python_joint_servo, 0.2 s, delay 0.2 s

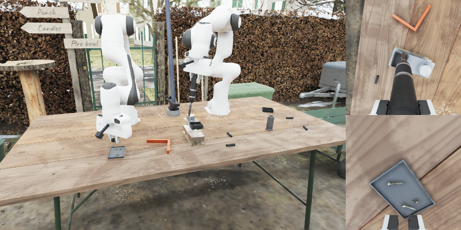R joints -13 12 -1 150 0 18 31, 481 -460 78, 0 0 -100, -70 -71 0, 12. L joints 40 -3 3 121 6 54 -37, 465 -27 356, 4 -16 -99, -97 -24 -1, 33. Camera 1521 -467 575, -90 27 -34, 29 96 0
right.servo_j([-0.219, 0.213, -0.011, 2.615, 0.006, 0.315, 0.539])
right.gripper.move(0.012)
left.servo_j([0.693, -0.053, 0.046, 2.107, 0.111, 0.950, -0.650])
left.gripper.move(0.033)

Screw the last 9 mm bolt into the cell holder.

left.servo_j([0.737, -0.062, 0.050, 2.208, 0.473, 0.584, -0.889])
left.gripper.move(0.023)
